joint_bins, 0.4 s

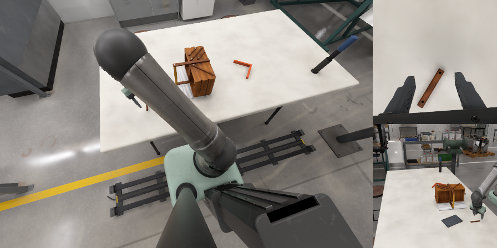R joints -46 43 -19 93 12 70 -9, 445 256 60, -32 -21 -92, -53 85 -1, 56. Torso joints 436. Base. Camera -10 134 664, 39 -11 -91, -28 -96 0

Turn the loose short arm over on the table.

115 102 111 168 155 72 176 129 127 128 128 128
